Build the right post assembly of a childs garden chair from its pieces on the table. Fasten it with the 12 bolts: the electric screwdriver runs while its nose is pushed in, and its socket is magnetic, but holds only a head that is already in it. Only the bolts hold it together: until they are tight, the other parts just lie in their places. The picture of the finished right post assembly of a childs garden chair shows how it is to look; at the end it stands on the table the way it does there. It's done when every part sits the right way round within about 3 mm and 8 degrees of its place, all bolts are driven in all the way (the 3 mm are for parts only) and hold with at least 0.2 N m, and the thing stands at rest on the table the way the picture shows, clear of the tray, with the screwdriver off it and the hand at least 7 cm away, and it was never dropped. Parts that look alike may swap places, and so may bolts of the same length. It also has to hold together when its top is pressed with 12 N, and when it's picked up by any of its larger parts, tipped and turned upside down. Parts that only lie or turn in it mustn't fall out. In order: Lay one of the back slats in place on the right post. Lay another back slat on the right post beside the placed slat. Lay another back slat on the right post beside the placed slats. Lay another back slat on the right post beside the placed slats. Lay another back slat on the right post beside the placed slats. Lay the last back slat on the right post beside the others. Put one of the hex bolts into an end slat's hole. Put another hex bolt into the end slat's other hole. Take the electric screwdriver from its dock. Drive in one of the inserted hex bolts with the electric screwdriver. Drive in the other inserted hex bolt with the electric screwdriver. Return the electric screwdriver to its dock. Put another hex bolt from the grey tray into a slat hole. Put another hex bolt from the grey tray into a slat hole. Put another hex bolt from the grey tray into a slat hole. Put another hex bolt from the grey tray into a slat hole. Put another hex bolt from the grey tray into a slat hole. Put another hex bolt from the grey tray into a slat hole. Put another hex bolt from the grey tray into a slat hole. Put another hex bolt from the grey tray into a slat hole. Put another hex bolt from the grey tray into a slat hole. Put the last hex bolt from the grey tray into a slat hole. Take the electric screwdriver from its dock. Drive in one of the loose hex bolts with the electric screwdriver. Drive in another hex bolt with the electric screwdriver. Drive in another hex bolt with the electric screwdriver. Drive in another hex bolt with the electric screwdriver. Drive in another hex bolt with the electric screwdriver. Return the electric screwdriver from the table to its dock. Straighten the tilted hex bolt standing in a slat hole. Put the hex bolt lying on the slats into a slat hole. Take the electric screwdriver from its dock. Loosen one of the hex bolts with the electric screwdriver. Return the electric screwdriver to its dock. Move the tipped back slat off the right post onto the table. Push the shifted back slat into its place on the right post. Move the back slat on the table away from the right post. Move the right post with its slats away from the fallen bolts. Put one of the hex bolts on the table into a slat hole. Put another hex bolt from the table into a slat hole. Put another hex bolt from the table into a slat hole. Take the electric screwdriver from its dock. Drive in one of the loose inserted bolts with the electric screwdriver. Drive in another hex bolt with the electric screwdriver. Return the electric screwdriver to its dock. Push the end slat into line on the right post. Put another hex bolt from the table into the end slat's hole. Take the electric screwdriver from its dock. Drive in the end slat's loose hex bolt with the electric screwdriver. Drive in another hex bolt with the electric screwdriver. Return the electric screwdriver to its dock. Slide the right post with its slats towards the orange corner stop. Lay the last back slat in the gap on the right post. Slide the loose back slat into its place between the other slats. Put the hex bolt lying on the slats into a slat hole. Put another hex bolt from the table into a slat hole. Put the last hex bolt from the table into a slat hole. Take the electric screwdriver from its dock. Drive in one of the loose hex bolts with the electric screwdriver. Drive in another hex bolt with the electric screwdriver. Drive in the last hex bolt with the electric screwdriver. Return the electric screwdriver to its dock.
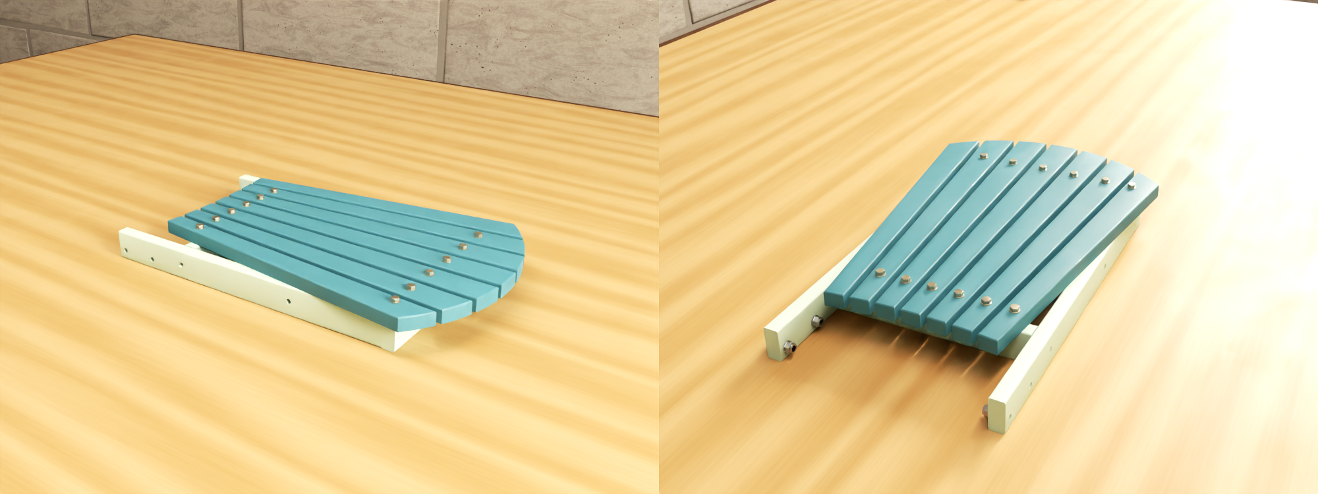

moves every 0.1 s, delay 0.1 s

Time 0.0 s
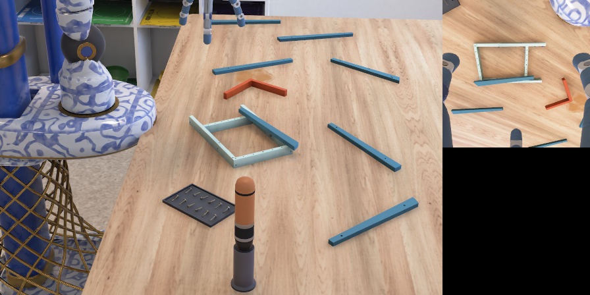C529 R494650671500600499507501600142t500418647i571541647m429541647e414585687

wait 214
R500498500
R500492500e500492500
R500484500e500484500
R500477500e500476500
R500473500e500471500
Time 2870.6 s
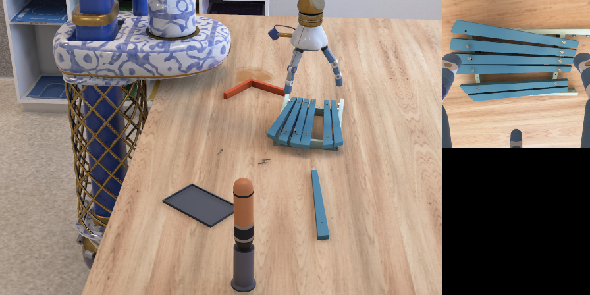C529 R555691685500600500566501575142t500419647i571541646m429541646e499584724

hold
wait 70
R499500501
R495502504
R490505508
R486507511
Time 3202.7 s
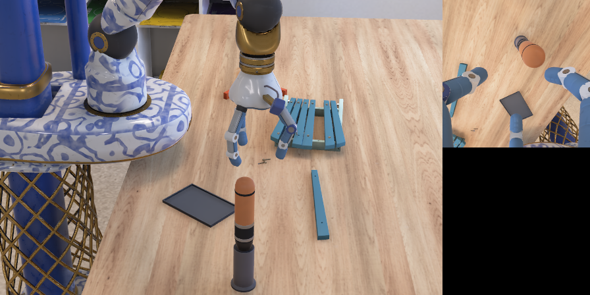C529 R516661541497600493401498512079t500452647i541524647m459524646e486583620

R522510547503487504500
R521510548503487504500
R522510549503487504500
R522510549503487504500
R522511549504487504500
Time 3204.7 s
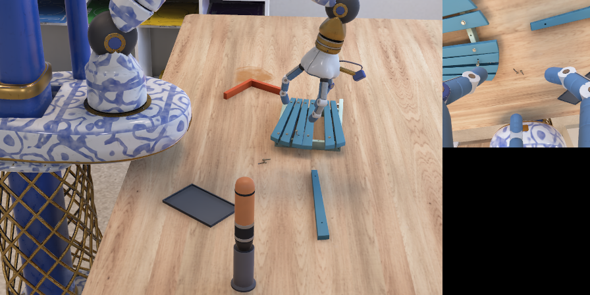C529 R550689642474597503433484428079t500452647i541524647m459524646e499588657

R509523531503494501500
R507524525502496500500
R505524517
R503522512
R502519507
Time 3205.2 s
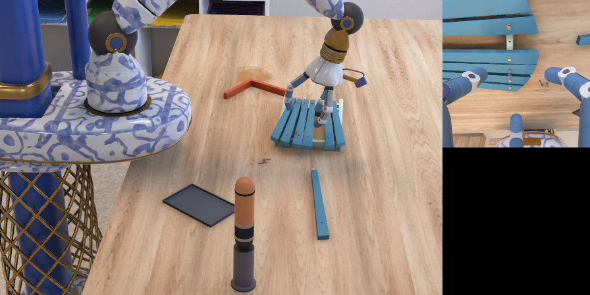C529 R554702658471596504441486420079t500452647i541524647m459524646e506598663

R502515504
R501508502
hold
hold
hold
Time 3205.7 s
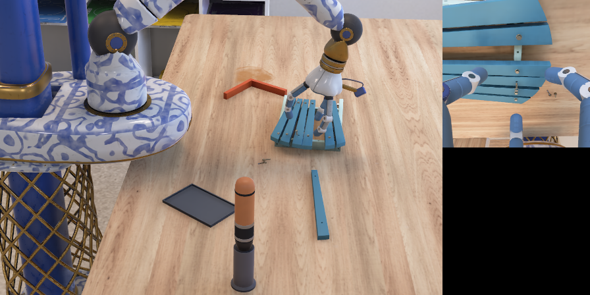C529 R555707660472596504441486421079t500452647i541524647m459524646e507600664

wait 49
R500503500t500498500i502501500m499501500
R500509499500501499500
R501512499
R501511499500501499500
R500507499m499500500
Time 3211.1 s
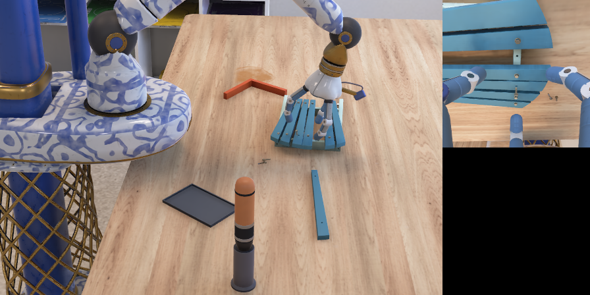C529 R555711659473596505440487421082t500450647i543524647m458525646e508602664

hold
R500500500
hold
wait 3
R500501500
R500503500
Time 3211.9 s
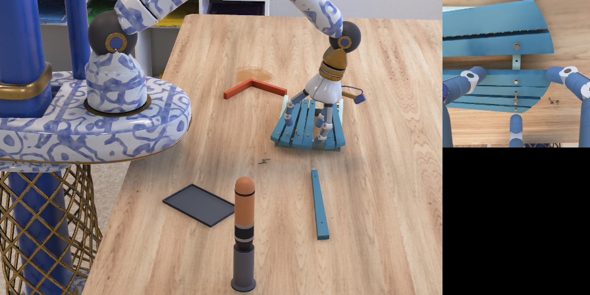C529 R555712659473596505440487421083t500450647i543524647m457524646e509602664

R500505500
R500505500
R500504500
R499504500
R499504500
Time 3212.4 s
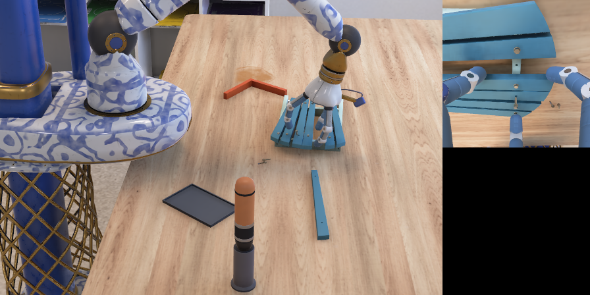C529 R555715659473596505440487421083t500450647i543524647m457524646e509604664

R500504501
R500503500
R500503500
hold
R500502500
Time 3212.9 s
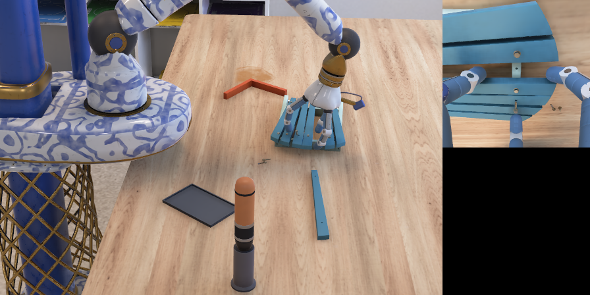C529 R555716659473596505440487421083t500450647i543524647m457524646e510605664

hold
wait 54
Rt500502500i498499500m502499500
Ri497499500m503498500
Rt500506499i492496499m508496499
Rt500507499i492495499m508496499
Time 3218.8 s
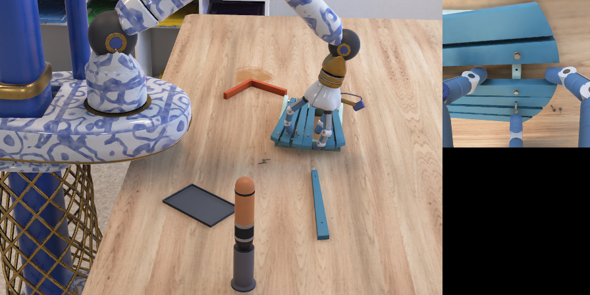C529 R555717659473596505440487421076t500453647i540523646m461523646e510605664

hold
Rt500501501i501501501m499501501
R500500500t500501501i501501501m499500501
Rt500502500i497499500m503498500
Rt500505499i493496499m507496499
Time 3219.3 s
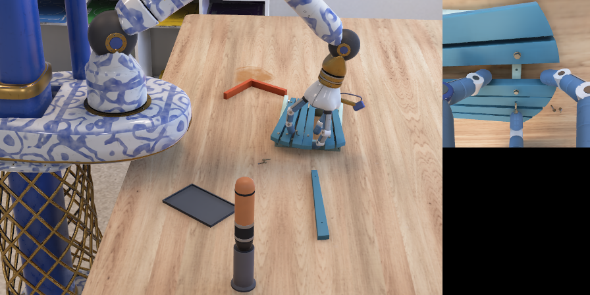C529 R555717659473596505440487421067t500458647i536521647m464521647e510605664

Rt500505499i492495499m508495499
Rt500505499i492496498m508495498
Rt500505500i493497499m508495499
Rt500503500i495499499m507496499
Rt500501500i497500500m505497499
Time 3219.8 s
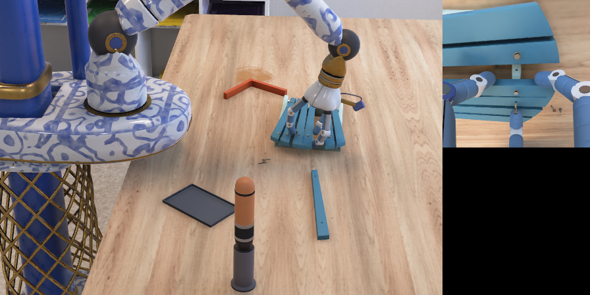C529 R555717659473596505440487421058t500463646i531516646m466520647e510605664

Ri499501500m504498499
Rt500499500m503498499
Ri500502500
Rt500499500m502498500
hold
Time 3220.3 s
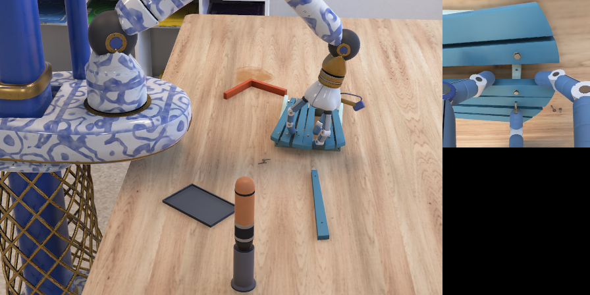C529 R555717659473596505440487421060t500462646i532516646m465520647e510605664

Ri500502500m502499500
hold
hold
hold
hold
